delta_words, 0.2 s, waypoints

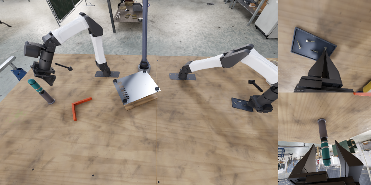R -573 559 552, -49 77 -40, 63 0 -77, 63. L 666 704 448, 1 100 1, 100 -1 -9, 2. Camera 719, -3 78 62, 100 4 0

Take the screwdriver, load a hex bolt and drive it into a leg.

R left 15 down 5 near 5 tipnear 1 cw 2 tipleft 1 L right 0 tipnear 1 ccw 1 close 1
